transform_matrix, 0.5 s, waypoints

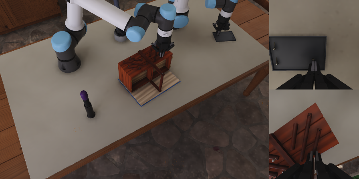R 425 48 204, 0 0 -100, 45 89 0, 5. L 326 633 32, 0 0 -100, -42 -91 0, 0. Camera 1093 -509 1119, -48 27 -83, 49 87 0
right matrix: -0.894 0.447 -0.002 0.425 0.447 0.894 -0.002 0.048 0.001 -0.003 -1.000 0.204; gripper: 0.005
left matrix: 0.908 -0.419 -0.004 0.326 -0.419 -0.908 -0.001 0.633 -0.003 0.003 -1.000 0.032; gripper: 0.000

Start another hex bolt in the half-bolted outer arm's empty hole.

right matrix: -0.861 0.509 -0.005 0.425 0.509 0.861 -0.007 0.048 0.001 -0.008 -1.000 0.204; gripper: 0.000
left matrix: 0.908 -0.419 -0.008 0.326 -0.419 -0.908 -0.002 0.633 -0.007 0.005 -1.000 0.032
